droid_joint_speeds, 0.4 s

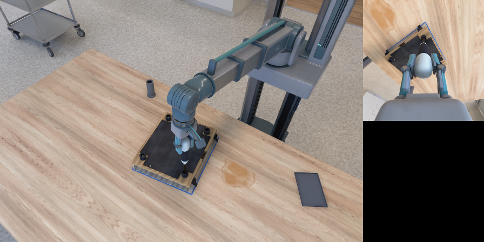R joints 3 102 139 140 0 -102 107, 773 -30 259, -1 1 -100, 94 -33 -1, 36. Torso joints 605. Base. Camera 1216 299 1032, -52 -40 -76, -59 80 -2

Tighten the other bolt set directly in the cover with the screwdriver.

[0.20, 0.03, 0.037, 0.037, 0.00, -0.03, -0.20, 1.00, 0.000, 0.000, 0.000, 0.000]
